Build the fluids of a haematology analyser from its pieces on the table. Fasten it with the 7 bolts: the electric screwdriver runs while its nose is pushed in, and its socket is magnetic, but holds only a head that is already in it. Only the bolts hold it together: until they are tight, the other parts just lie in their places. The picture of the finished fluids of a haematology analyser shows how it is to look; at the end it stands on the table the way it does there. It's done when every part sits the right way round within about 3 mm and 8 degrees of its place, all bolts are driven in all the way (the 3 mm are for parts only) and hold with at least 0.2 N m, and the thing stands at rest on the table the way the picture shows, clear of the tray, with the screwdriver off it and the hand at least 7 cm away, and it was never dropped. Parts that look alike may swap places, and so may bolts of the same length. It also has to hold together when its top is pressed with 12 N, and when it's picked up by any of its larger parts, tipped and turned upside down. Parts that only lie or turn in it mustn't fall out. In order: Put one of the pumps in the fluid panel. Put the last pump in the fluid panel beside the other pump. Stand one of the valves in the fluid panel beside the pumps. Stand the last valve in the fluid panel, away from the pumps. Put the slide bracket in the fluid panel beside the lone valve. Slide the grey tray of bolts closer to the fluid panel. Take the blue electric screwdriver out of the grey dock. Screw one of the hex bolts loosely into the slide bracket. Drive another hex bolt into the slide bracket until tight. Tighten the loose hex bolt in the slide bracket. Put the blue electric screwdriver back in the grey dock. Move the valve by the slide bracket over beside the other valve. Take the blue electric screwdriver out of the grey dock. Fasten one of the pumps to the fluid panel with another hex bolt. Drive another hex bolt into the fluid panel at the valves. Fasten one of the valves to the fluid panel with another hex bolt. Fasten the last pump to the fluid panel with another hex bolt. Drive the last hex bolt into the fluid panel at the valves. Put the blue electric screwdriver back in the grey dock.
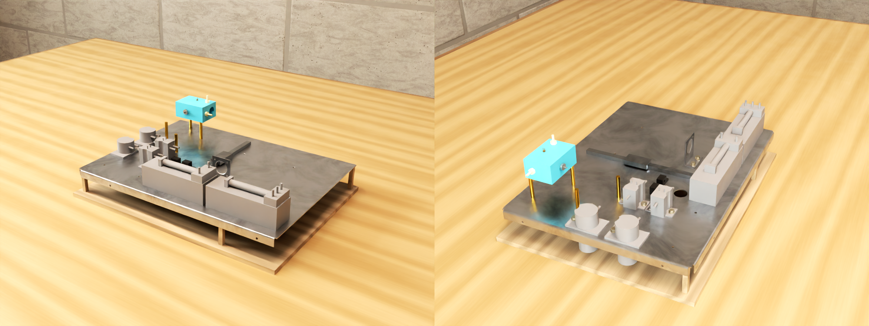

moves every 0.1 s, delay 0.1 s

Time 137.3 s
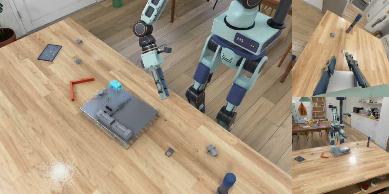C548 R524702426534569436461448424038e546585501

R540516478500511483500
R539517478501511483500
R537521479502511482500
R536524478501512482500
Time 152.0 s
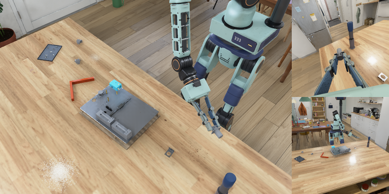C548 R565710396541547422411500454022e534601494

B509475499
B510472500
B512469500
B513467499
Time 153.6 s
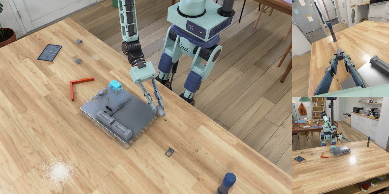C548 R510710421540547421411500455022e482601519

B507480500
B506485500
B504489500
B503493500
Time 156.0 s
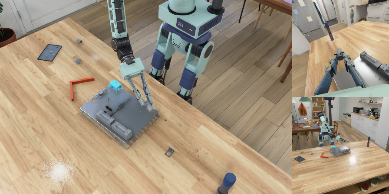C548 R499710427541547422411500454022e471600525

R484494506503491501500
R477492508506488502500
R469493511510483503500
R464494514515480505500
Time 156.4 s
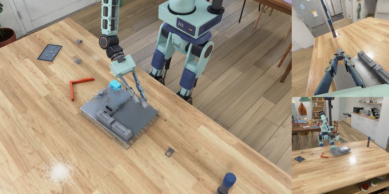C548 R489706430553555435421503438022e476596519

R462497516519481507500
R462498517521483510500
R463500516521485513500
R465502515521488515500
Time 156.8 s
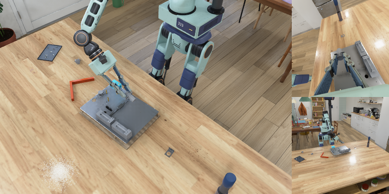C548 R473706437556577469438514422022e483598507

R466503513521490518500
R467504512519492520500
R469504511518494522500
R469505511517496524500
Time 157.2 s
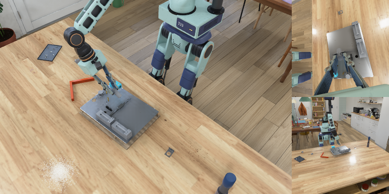C548 R458707443533594500443520420022e492601496

R470506510515497525500
R471507510513498526500
R472508510511499527500
R473509509509499528500
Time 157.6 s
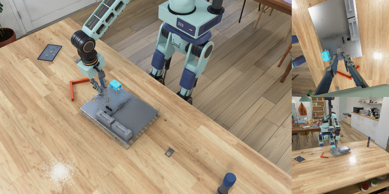C548 R445710448496598520438513422022e505600487

R478512508506499525500
R482516507504499520500
R490520504502500512500
R497522501501500504500
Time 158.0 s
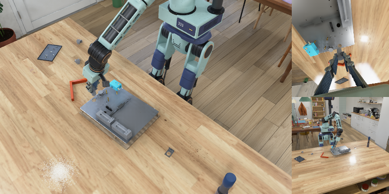C548 R437717451468591526436500423022e515604479

R500519501
R500513500
R501507500
hold
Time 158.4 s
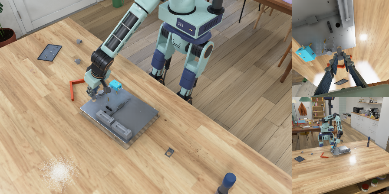C548 R437722451468591526437500423022e515608478

hold
hold
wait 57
R500500500499500501500
R501501501497500503500
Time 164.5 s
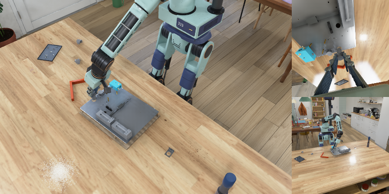C548 R437723451468591526437500423022e515608478

R502501502495500505500
R502502502493500507500
R502503502492500507500
R502502502493500506500
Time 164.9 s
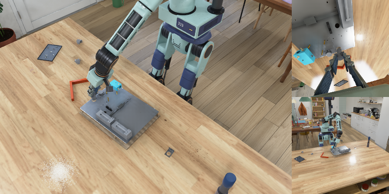C548 R437724452460590518437488423022e521603478

R501502501496500504500
R500504501498500502500
R501505501
R501504501
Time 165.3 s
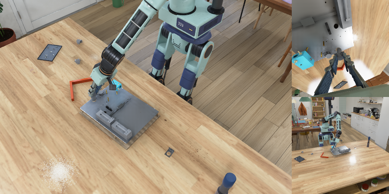C548 R438725452456589513438480424022e523603477

R501502500
R501502501
R501501502
R501501502
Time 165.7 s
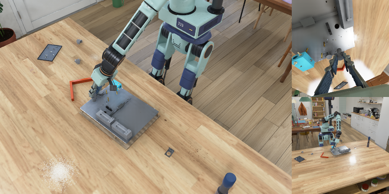C548 R438726453456589513438480424022e523603477

R501500501501500500500
R500501501502500499500
R500501500503500497500
R499501500503500497500
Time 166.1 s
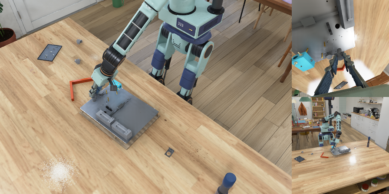C548 R438726453456589514438482424022e523604477

R499501500504500497500
R500501499504500497500
R499501499504500497500
R499502499504500496500
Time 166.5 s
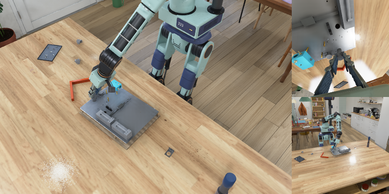C548 R437726452460590519437488423022e520606477

R498503498505500496500
R498504498505500496500
R499504498504500497500
R499505499502500498500
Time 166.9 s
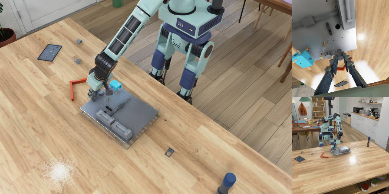C548 R437727451466590525437498423022e515611477

R499505500
R500505500
R500505499
R500505500
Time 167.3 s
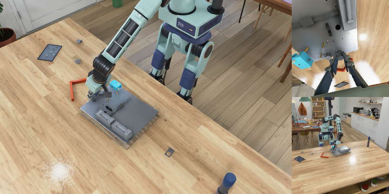C548 R436730451467591526437499423022e514614476

R500505500
R500506500
R500505500
R500504500
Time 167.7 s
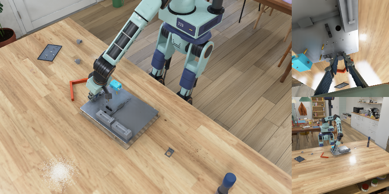C548 R436732451467591526437499423022e514615476

R500503500
R500503500
hold
hold
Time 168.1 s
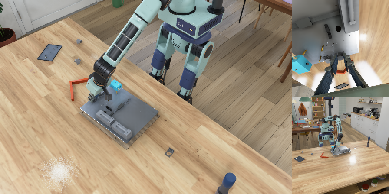C548 R436733451467591526437499423022e514616476

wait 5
R500502500500500500515
R500502500500500500507
hold
hold
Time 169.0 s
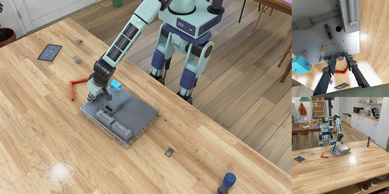C548 R436733451467591527437499423028e514616476

hold
hold
hold
hold
hold
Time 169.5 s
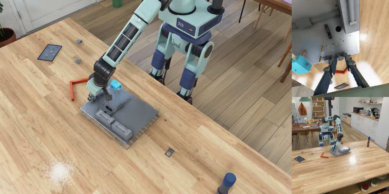C548 R436733451467591526437499423029e514616476

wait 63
R501499500
R501495499
R503489497
R506483496
R508476495
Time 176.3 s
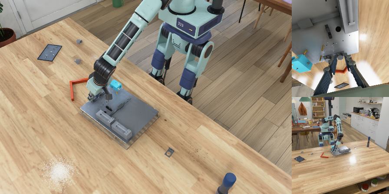C548 R437731450467591526437499423029e515614476

R507469495
R506466496
R503469499
R500477500
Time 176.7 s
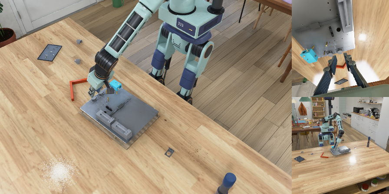C548 R440717448466591526437499422029e519604478

R499485500
R499492499
R499496499
hold
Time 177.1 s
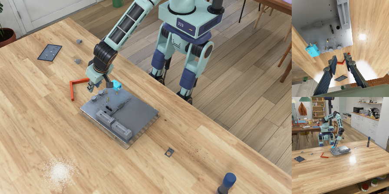C548 R440711448467591526437499422029e519602479

hold
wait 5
B499499500
B496494500
B491486500
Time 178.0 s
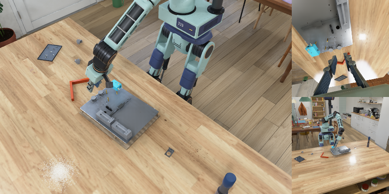C548 R440711448467590526437499423029e519602480

B486478500
B483473501
B482471501
B482472500
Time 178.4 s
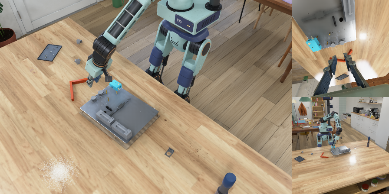C548 R438711459467590526437499422029e517602493

B484476500
B488483500
B494491500
hold
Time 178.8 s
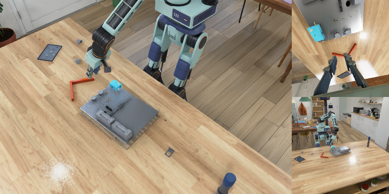C548 R436711471467591526437499422029e515602502

hold
hold
hold
hold
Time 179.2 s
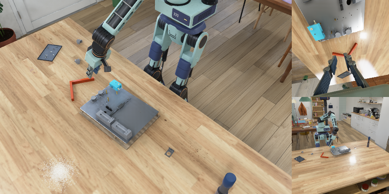C548 R436711470467591526437499422029e515602502

hold
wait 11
R499498502500501499500
R499496505500503497503
R496493513500506493500
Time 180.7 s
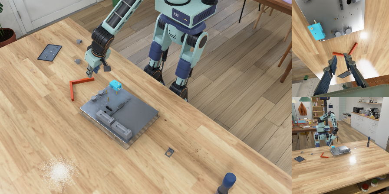C548 R435710471469591527435500424030e514601503

R494490521500509489505
R492490531498512486500
R491493539496514484503
R489496545495515483500
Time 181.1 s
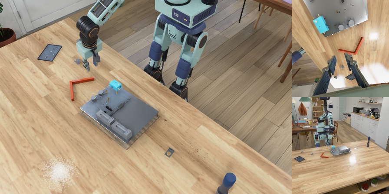C548 R432706484492596528425512435037e501598511

R488499548494515484504
R488501547492513486500
R487502548491512487503
R487504548491512488500
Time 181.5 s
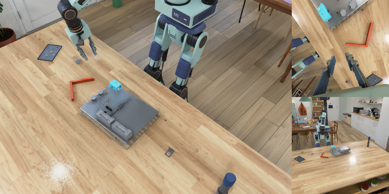C548 R427706505518597516417523450043e484596525

R488506547490512489503
R489506547489512491500
R489506548488512492500
R489507546488511493500
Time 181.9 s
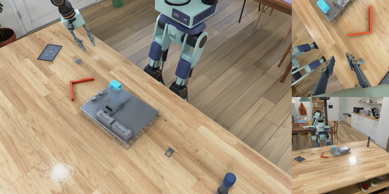C548 R421708525533594495413528461045e472596542

R487509546488511494504
R486510545487511495500
R486510545486512496500
R487511544486512497500
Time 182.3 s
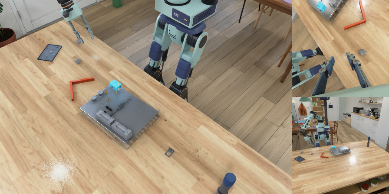C548 R415712545537588471409529470050e462601562

R486512543486512498504
R486514543486512499500
R486514545485513501500
R487514545484514503500
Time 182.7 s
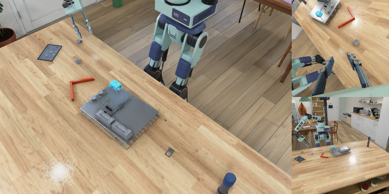C548 R409718564531578446405525482054e456611584

R488516545484515504500
R488518544484516505500
R487519543484517506500
R486520542484518509505
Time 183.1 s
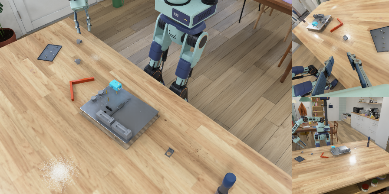C548 R403725583511564424401516499054e457625608

R486521539484519511500
R489521532486518511500
R492521525489516510500
R494517516493512508496
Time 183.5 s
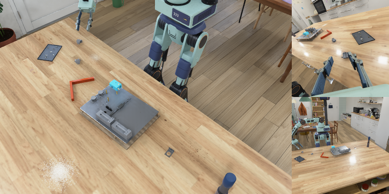C548 R398734598481545413403504523059e464640626

R496511509495508506500
R497506504
R499503502500502501507
R500500500
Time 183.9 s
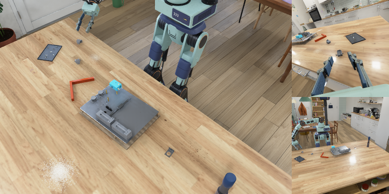C548 R396737600472540413405500530055e467645630

hold
hold
hold
hold
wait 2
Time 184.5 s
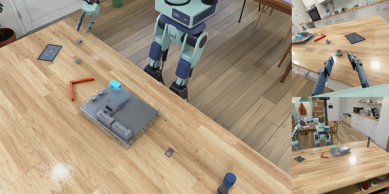C548 R396737600472540413405499530056e467644630

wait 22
R500502497
R499504493
R498507486499499500500
R497509481
R496511478500499499500
